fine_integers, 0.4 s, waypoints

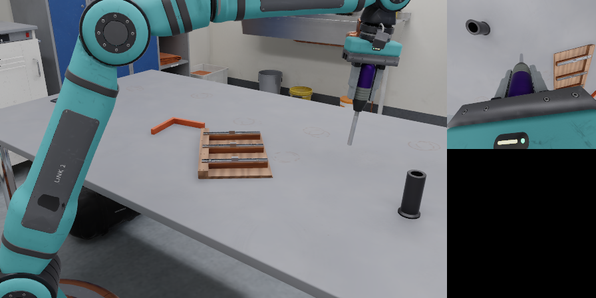R 799 -250 249, -9 5 -99, -85 52 11, 35. Base. Camera 40 -858 526, 49 77 -41, 84 -54 -1
79928,-25034,24891,15053,-26929,-1426,3514,0,0,0

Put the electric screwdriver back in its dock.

83191,-39839,26392,15272,-27361,-69,0,0,4,1
